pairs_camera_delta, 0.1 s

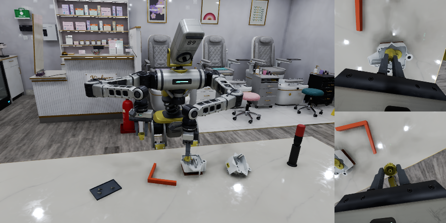R -128 109 1080, -2 94 34, -99 -6 11, 34. L 100 199 1044, -2 94 33, 18 -32 93, 13. Base. Camera 645, 1 -94 -34

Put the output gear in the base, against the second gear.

R: position x=+0 y=+0 z=+0 grip=-10 | L: position x=-1 y=-1 z=+0 rotation rx=+0.6 ry=+0.1 rz=-0.2 grip=-10
